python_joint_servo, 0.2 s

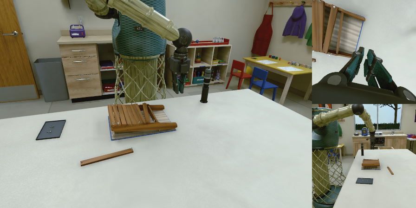R joints 104 5 61 101 101 61 77, 621 183 177, -1 0 -100, -20 98 0, 12. Torso joints 738. Base. Camera 1463 4 517, -89 8 -45, 8 100 2
arm.servo_j([1.816, 0.096, 1.068, 1.758, 1.757, 1.066, 1.344])
arm.gripper.move(0.012)
torso.move(0.738)
base.move(0.000, 0.000, 0.000)

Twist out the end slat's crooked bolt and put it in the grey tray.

arm.servo_j([1.824, 0.111, 1.031, 1.743, 1.763, 1.042, 1.606])
